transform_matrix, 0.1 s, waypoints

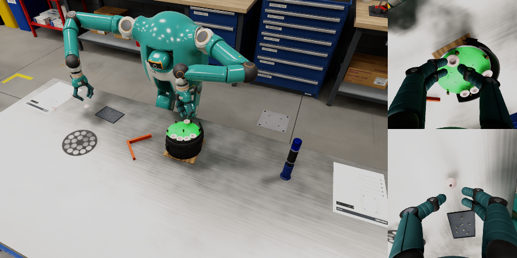R 364 -402 70, 0 0 -100, -97 25 0, 28, tips 0 -20 142, 12 25 144, -12 25 144. L 372 264 158, 5 10 -99, 45 88 12, 18, tips 0 18 145, 12 -17 147, -12 -17 147. Base. Camera 1307 725 1007, -68 -30 -67, -40 91 -1
right matrix: -0.250 -0.968 -0.003 0.364 -0.968 0.250 0.004 -0.402 -0.003 0.004 -1.000 0.070; gripper: 0.028; thumb: 0.000 -0.020 0.142; index: 0.012 0.025 0.144; middle: -0.012 0.025 0.144
left matrix: -0.891 0.451 0.055 0.372 0.455 0.885 0.104 0.264 -0.001 0.117 -0.993 0.158; gripper: 0.018; thumb: 0.000 0.018 0.145; index: 0.012 -0.017 0.147; middle: -0.012 -0.017 0.147
base: 0.000 0.000 0.000

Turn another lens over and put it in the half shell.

right matrix: -0.260 -0.966 -0.001 0.366 -0.966 0.260 0.002 -0.408 -0.001 0.002 -1.000 0.060; gripper: 0.024; thumb: 0.000 -0.018 0.139; index: 0.012 0.023 0.143; middle: -0.012 0.023 0.143
left matrix: -0.891 0.452 0.055 0.372 0.455 0.884 0.104 0.264 -0.001 0.118 -0.993 0.157; middle: -0.012 -0.016 0.146
